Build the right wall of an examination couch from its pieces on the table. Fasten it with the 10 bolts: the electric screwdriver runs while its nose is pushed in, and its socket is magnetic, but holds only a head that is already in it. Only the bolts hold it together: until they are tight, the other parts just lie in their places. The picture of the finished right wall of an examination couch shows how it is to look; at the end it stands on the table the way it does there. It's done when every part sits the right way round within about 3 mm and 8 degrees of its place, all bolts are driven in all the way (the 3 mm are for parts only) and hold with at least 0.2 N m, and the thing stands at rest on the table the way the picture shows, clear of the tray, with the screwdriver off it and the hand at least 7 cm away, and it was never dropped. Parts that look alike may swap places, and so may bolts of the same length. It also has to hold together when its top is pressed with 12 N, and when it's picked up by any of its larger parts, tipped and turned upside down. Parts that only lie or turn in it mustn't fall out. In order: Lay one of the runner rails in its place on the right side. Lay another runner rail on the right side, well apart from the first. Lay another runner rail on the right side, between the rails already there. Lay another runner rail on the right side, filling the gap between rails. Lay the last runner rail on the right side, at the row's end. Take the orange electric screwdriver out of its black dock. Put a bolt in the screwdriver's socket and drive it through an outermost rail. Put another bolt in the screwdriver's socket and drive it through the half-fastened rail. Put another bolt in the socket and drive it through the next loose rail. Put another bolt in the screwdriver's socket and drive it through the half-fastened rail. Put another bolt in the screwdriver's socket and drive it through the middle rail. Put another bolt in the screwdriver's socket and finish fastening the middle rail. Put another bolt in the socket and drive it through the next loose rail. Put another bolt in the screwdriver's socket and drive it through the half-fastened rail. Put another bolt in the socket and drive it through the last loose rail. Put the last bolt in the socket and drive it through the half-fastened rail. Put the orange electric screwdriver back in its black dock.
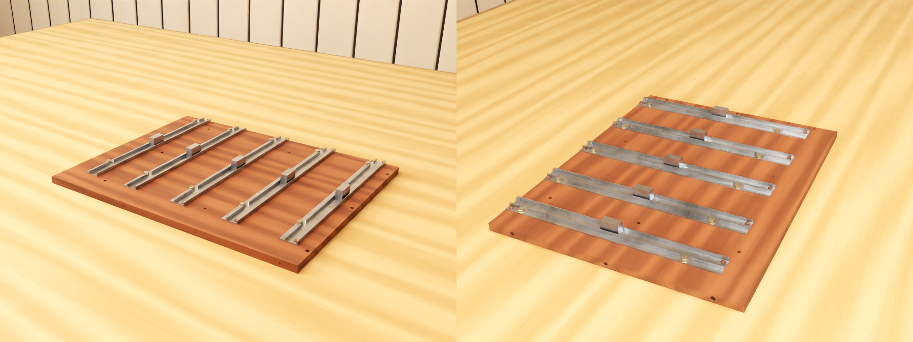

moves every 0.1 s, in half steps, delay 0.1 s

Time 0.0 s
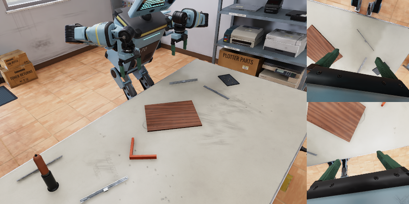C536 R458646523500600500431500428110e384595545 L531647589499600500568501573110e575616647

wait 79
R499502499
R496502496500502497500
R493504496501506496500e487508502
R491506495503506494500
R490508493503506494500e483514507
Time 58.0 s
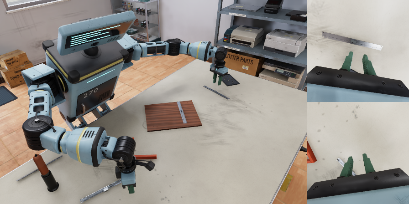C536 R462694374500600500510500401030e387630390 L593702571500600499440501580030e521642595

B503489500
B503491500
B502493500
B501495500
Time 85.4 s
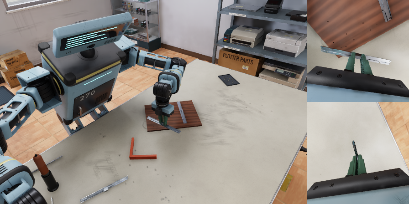C536 R404693329500600500408500462003e347630382 L494699469500600502571502429017e522652538

L433498437499562499500
L442500445499560499500
L452498454499556501500
L464498465499544501500
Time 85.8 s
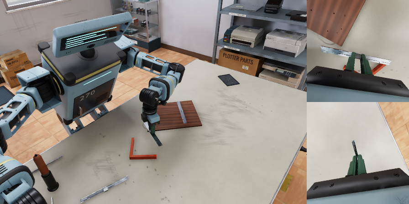C536 R403693329500600500408500462003e347630382 L480699456500600502531501405017e516652522

L475500474500532500500
L486500485500518500500
hold
hold
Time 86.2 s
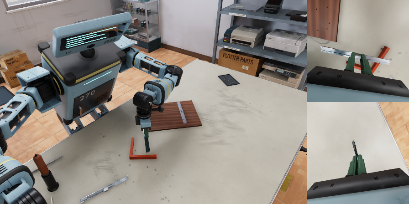C536 R404693329500600500408500462003e347629382 L475699451500600501511501401017e514651518

hold
L500500500500500500500
B499502500
B495506500
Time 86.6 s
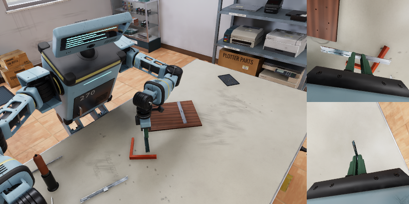C536 R404694329500600500408500462003e348629382 L475699452500600501511501401017e514651518

B490512500
B486518500
B483524500
R501498501 B480528500
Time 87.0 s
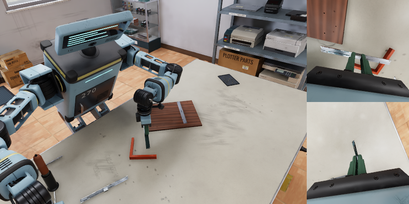C536 R404694338500600500408500462003e349630391 L476699461500600501511501401017e515651527

B477531500
B475533500
B474534500
B473535500
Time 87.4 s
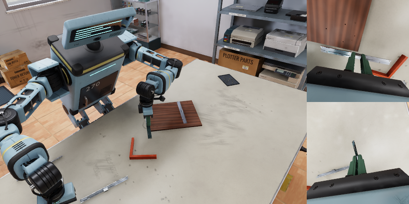C536 R407693356500600500408500462003e351630409 L478699479500600501511501401017e517652545

B473534501
B475533501
B477531500
B480527500
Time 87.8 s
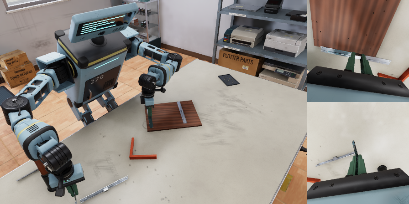C536 R409693375500600500408500461003e353630427 L480699497500600501511501401017e519652564

L500500500 B483523500
B486518500
B490513500
B495507500
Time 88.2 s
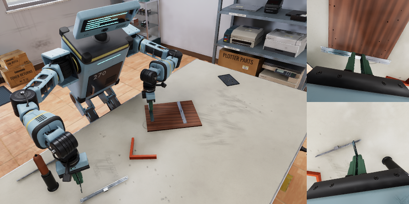C536 R410693385500600500408500461003e354630438 L481699508500600501511501401017e520652574

hold
hold
hold
hold
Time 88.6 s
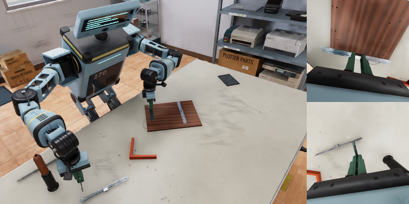C536 R410694385500600500408500461003e354630438 L481699508500600501511501401017e521652574

hold
hold
hold
hold
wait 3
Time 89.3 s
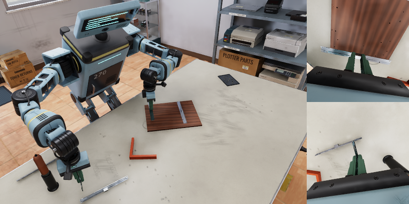C536 R410693385500600500408500461003e354630438 L482699508500600501511501401017e521652575

L501508499
L501518499
L500526497
L500532497
L500528500500502500500
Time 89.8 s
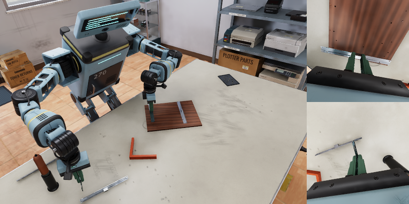C536 R410693385500600500408500461003e354630438 L482703508500600501511501401017e520654575

L500520500
L500512500
hold
hold
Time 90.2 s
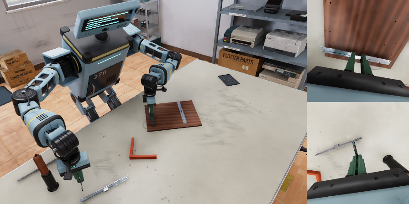C536 R410693385500600500408500461003e354630438 L482707508500600502510501401017e519656575

hold
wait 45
L500506500
L499512499
L497512500
